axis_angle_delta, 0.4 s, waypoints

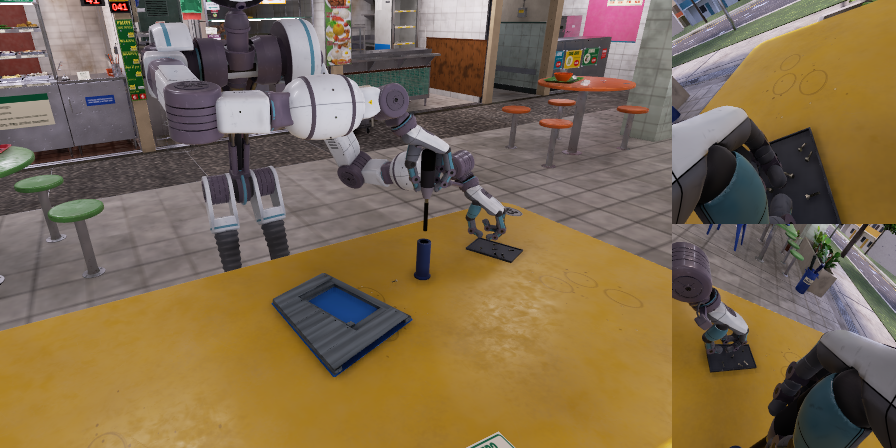R 587 339 1041, 2 1 -100, 34 94 1, 23, tips 21 31 153, 35 71 154, 8 78 153. L 532 614 790, 8 -9 -99, -83 -56 -2, 0, tips 24 -43 133, 27 -73 136, 9 -54 93. Base. Camera 1529 -368 1458, -83 38 -42, 43 90 -3

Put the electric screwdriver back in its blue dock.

right position: -0.3 0.2 -2.2; rotation: -0.01 1.00 0.00 0.5; gripper: 0.8; thumb: 0.0 3.2 -1.1; index: -0.2 -0.8 -0.3; middle: 0.0 -2.0 -1.1
left position: 0.0 0.0 0.0; gripper: 0.1; thumb: 0.0 0.0 0.1; middle: 0.0 0.0 0.0
base: 0.0 0.0 0.0
